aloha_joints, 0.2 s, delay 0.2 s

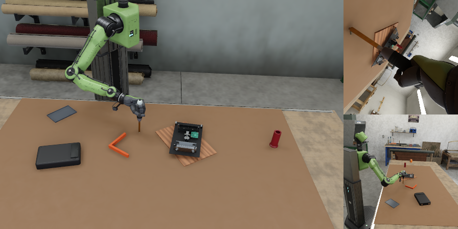R joints -10 51 104 -6 -41, 561 -411 932, 86 -51 -7, 51 86 -6, 0, tips 35 64 102, 20 38 67, 5 37 66, -10 36 59. Torso joints 665. Base. Camera 1465 -1413 1953, -46 65 -60, 79 60 4
[-0.181, 0.886, 1.817, -0.099, -0.707, 0.00, 0.035, 0.064, 0.102, 0.020, 0.038, 0.067, 0.005, 0.037, 0.066, -0.010, 0.036, 0.059, 0.665, 0.000, 0.000, 0.000]

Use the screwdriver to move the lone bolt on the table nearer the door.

[-0.198, 0.893, 1.830, -0.082, -0.698, 0.00, 0.034, 0.065, 0.102, 0.021, 0.045, 0.058, 0.005, 0.048, 0.060, -0.010, 0.044, 0.053, 0.665, 0.000, 0.000, 0.000]
